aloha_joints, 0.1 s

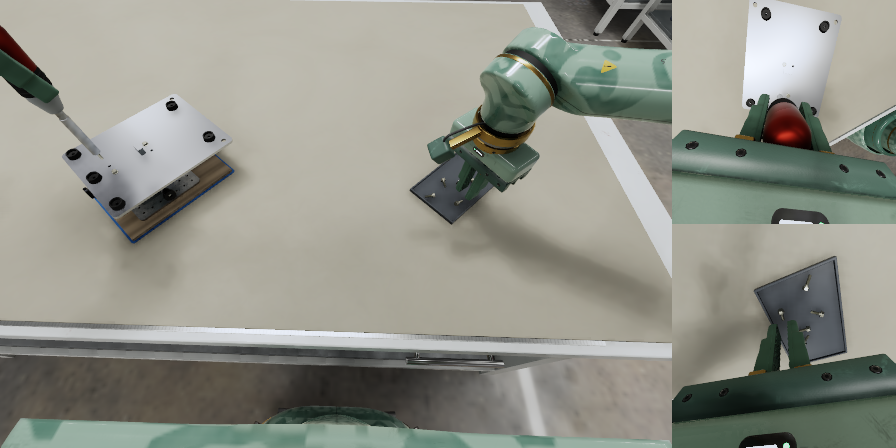R joints 105 43 -103 107 -127 96 -89, 516 -208 44, 5 -7 -100, 82 57 0, 11. L joints 115 72 -83 103 136 -109 22, 522 371 224, 20 -20 -96, -70 -71 0, 36. Torso joints 203. Base. Camera 196 2 459, 51 1 -86, 3 -100 0
[2.001, 1.265, -1.445, 1.794, 2.370, -1.906, 0.388, 0.33, 1.835, 0.753, -1.799, 1.872, -2.216, 1.678, -1.547, 0.10, 0.203, 0.000, 0.000, 0.000]

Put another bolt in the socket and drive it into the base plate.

[1.981, 1.271, -1.445, 1.805, 2.348, -1.882, 0.376, 0.00, 1.814, 0.753, -1.805, 1.861, -2.226, 1.658, -1.544, 0.09, 0.203, 0.000, 0.000, 0.000]
